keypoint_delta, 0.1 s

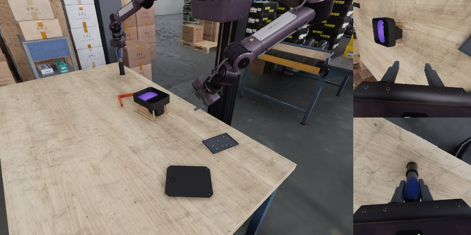R -452 475 1607, 0 100 0, 94 0 -35, 30. L 74 422 757, -48 77 43, 56 64 -52, 60. Base. Camera 1394, 1 55 83, 100 -1 0

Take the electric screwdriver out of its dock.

R500493500527499490471500512 L503502501476477515527529481 B500500500
